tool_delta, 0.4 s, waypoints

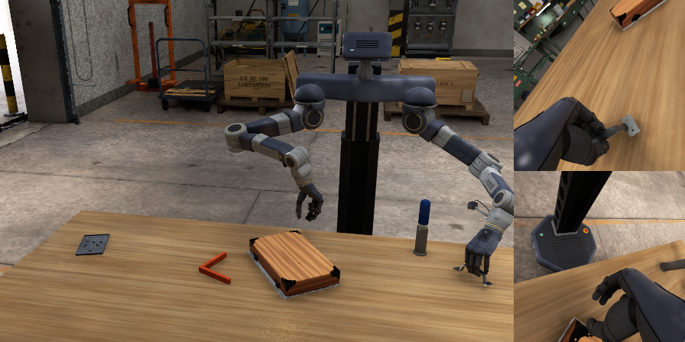R 167 847 1755, -28 94 -21, 86 35 38, 28, tips 15 25 124, 24 68 126, 6 68 125, -10 40 66, -21 39 59. L 684 899 1463, 0 100 0, 82 0 58, 1, tips 15 -36 124, 21 -53 126, 4 -52 125, -13 -59 121, -28 -48 109. Base. Camera 946, 0 35 93, 100 1 0

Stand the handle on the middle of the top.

R500500500500500500501t500500500i500501500m500500500r500500500l500500500 L501499485500500500499t501495499i500503499m500500500r500500500l500500500 B500500500
